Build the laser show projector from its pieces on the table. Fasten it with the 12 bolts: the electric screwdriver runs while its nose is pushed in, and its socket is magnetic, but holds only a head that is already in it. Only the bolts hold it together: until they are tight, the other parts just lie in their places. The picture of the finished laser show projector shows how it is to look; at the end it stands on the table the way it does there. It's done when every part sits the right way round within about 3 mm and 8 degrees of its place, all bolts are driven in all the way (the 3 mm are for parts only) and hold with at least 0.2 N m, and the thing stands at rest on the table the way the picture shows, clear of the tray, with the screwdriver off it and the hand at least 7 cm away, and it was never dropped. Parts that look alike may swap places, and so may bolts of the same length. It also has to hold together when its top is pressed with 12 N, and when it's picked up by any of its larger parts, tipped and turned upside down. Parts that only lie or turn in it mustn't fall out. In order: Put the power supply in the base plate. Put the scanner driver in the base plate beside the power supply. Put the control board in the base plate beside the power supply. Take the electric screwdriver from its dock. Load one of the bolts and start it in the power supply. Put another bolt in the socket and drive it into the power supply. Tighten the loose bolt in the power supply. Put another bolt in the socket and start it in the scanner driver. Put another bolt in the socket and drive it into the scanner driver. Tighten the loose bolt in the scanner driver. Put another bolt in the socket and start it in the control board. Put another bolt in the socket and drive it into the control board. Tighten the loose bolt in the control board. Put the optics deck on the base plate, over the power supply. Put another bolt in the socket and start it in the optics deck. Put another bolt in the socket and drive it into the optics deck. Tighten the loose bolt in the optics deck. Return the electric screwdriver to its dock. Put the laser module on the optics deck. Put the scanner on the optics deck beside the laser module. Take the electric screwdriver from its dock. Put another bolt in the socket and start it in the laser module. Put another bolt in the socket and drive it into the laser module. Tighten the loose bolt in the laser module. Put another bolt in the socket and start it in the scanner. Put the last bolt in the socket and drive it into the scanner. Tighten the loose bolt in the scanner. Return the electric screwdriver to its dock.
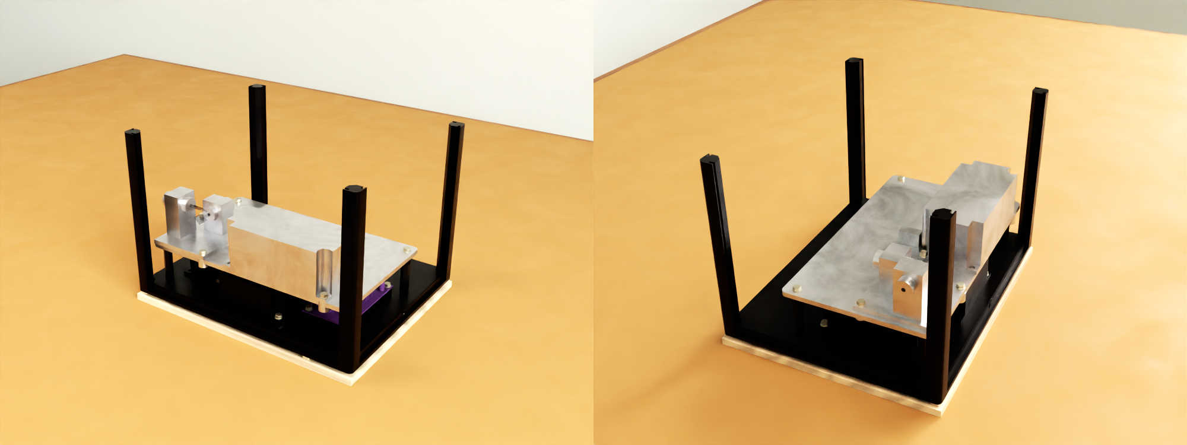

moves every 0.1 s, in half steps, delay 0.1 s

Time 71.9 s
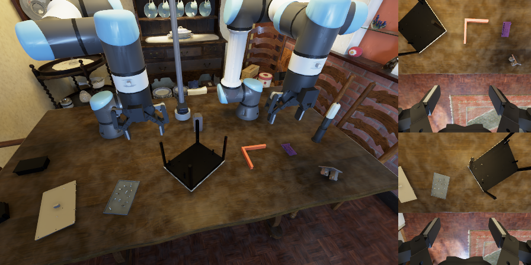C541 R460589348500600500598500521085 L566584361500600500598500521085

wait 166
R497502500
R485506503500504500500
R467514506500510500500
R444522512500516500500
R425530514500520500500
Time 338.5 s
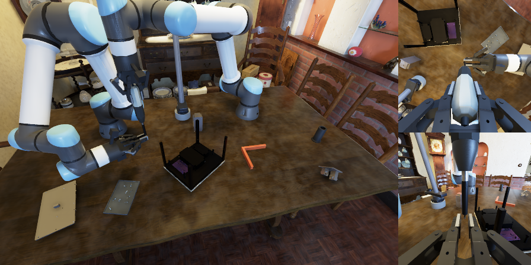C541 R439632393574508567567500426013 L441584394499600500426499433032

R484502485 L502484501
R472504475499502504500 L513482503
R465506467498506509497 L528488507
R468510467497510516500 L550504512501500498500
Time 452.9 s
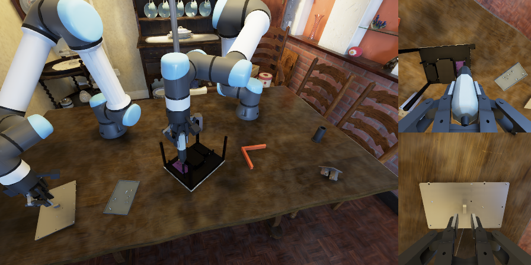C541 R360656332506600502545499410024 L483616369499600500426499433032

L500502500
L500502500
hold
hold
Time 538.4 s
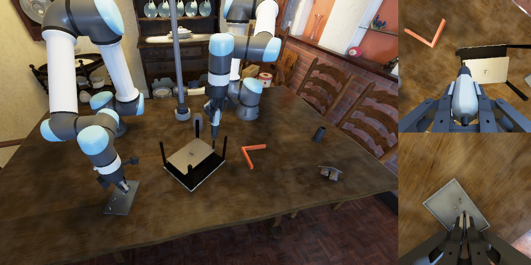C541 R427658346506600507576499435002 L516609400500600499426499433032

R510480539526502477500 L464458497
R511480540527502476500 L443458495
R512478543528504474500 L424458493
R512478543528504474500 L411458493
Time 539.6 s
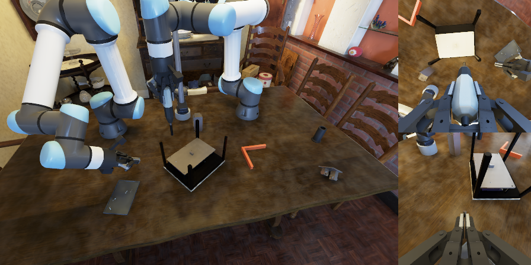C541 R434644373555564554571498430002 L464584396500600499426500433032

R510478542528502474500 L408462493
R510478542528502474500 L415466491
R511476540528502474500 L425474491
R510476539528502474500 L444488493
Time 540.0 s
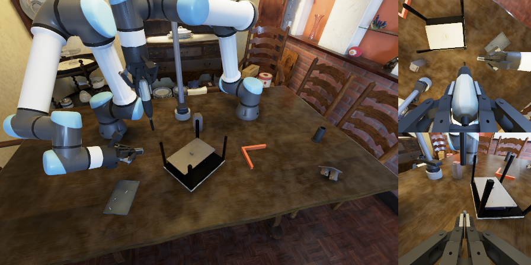C541 R437639382566541563569499428002 L446577395500600499426500433032

R509478540527502473500 L465504495
R508478538526502474500 L483512499
R507478536524502476500 L494512501
R506482528519502482500 L500506500
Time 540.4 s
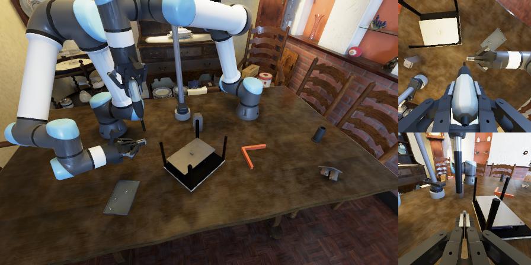C541 R439634390573517567568499426002 L441579394500600500426500433032

R505488519514500488500
R502494510508500493500
hold
hold
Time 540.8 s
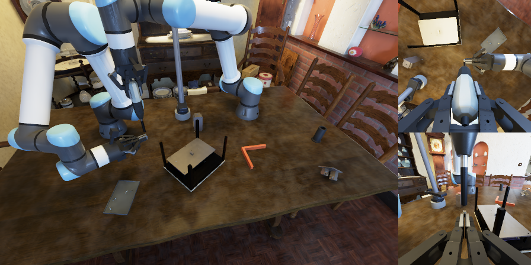C541 R439632392574508567567501426002 L441579394499600499426499433032

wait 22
L500498500
L500502500
L500504500
L501506498
L501506498
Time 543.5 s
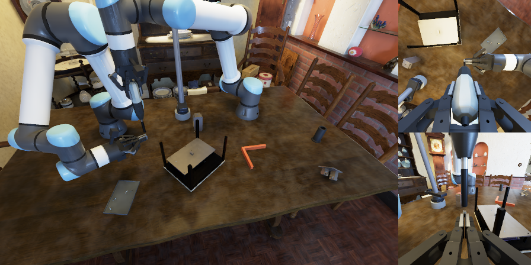C541 R439632392574508567567500426002 L441580394499600499426499433032

L500504500
L500502500
L500502500
L500504500
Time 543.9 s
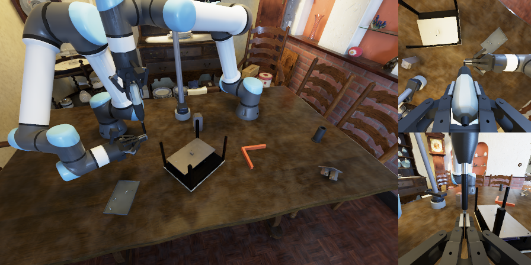C541 R439632392574508567567500426002 L441582394499600499426499433032

hold
L500504500
L500506500
L500508500
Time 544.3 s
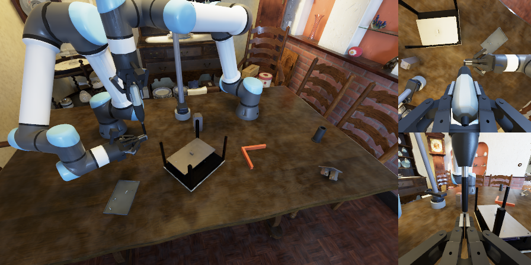C541 R439632392574508567567500426002 L441583394499600499426499433032

R500498500501500498500 L500512500
R500496500 L500512500
L500510500
L500504500
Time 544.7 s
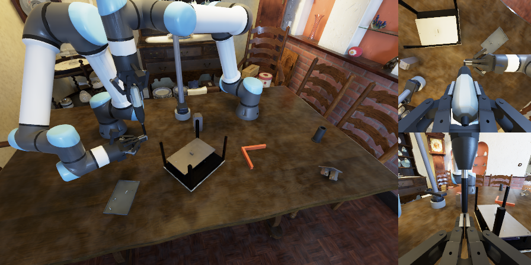C541 R439632392574508567567500426002 L441584394499600499426499433032

L498498499
L498494499
L498498499
hold
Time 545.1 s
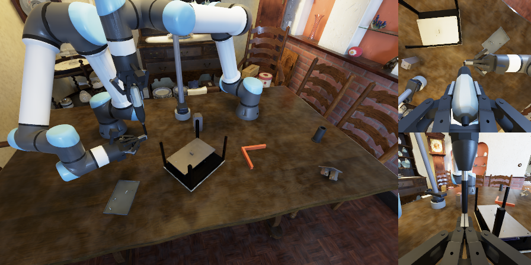C541 R439632392574508567567500426000 L441584394500600500426500433032

R502500501
hold
hold
hold
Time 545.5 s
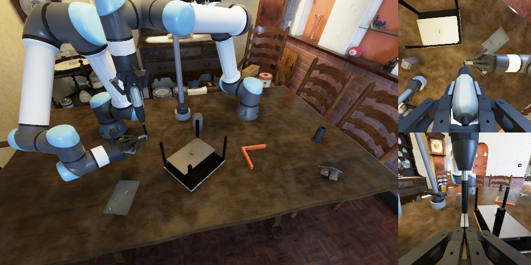C541 R439632392574507567567500426000 L441584394500600500426500433032

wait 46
R502500501500500500514
R502500501500500500507
hold
hold
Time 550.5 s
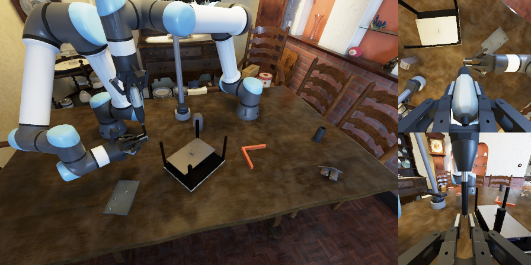C541 R439632393574507567567500426013 L441584394499600500426499433032

R498500499 L500494500
R491502492 L500488500
R484502487 L504480498
R480502484499500504500 L519472489
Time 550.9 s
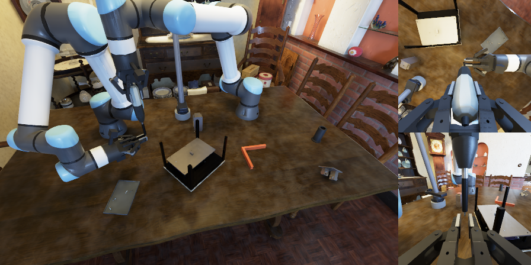C541 R438632391574507567567500426013 L441582394499600499426499433032

R484502485495502509540 L534470476
R502502504492506517540 L554476464
R524502527488508524540 L572486452
R541502545485510529515 L582492446
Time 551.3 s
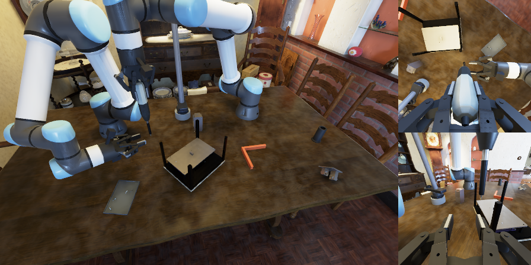C541 R438633392575520564564504423053 L453577386499600500426499433032

R550504553485512532500 L585498445
R553504558484512533500 L581510447
R552502557484512533500 L570528454
R553500558482512532500 L563552460
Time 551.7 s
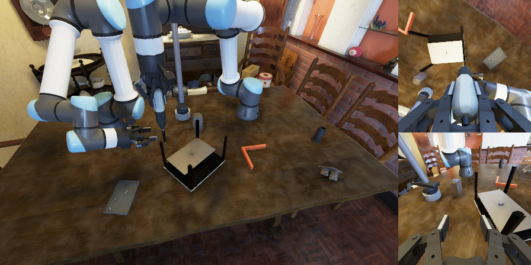C541 R449634404572543555556510418058 L470581375499600500426499433032

R553502555482512532500 L552566467
R552504557482512535500 L547578471
R552502557484512533500 L541580471
R553502555482512532500 L529568480
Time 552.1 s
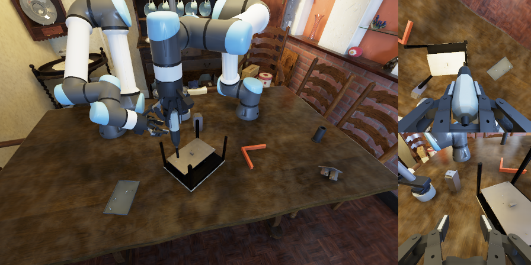C541 R460635416562566543547513413058 L480597368499600500426499433032

R553502558482512532500 L521554486
R550502556483514530500 L509530495
R552500557483514530500 L504518498
R555500557483512530500 L500506500
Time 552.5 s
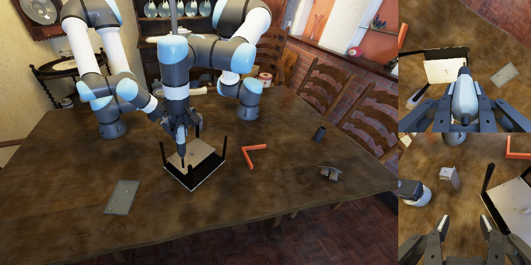C541 R471635428546584530537512408058 L483606366499600499426499433032

R551500554483512530500
R553502555483512530500
R551504554483512530500
R553502555483510530500 L500498500
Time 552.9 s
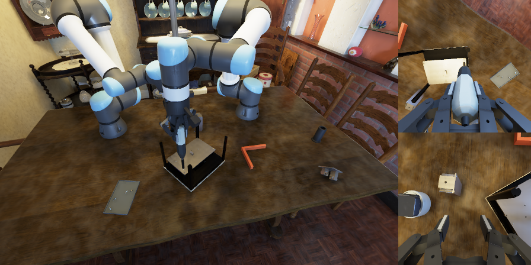C541 R483636440527595515526508404058 L483606366499600499426499433032

R550500556485510529500 L500498500499500502500
R549502554486510530500
R544502548489510527500
R535500536489506520500
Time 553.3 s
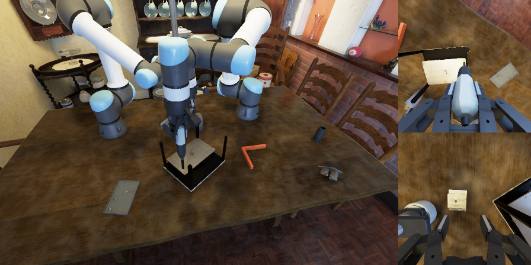C541 R493636451505600503517502402058 L483606366499600499426498433032

R524500524493504512500
R510500513498502506500
hold
R500500500
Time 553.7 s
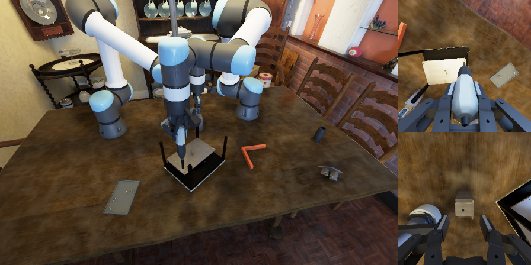C541 R496636455499600500515500401058 L483606366499600499426498433032

hold
hold
hold
hold
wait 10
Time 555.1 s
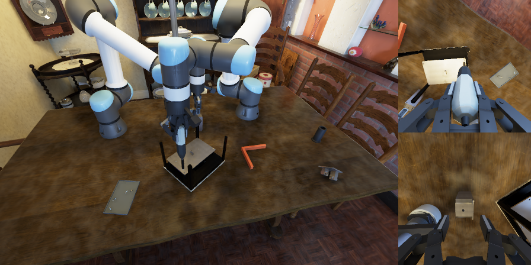C541 R496636455499600500515500401058 L483606366499600499426498433032

hold
hold
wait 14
L501500498
L503502497
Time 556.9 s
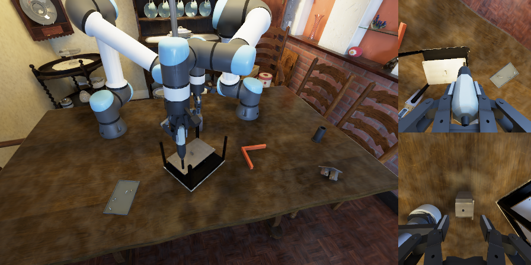C541 R496636455499600500515500401058 L483606366499600499426498433032

L505504494
L505506494
L504506495
L501504498
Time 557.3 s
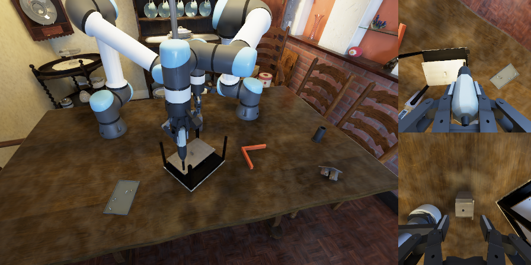C541 R496636455499600500515500401058 L484607365499600499426498433032

L500504500
L499504502
L500504500
L500502500
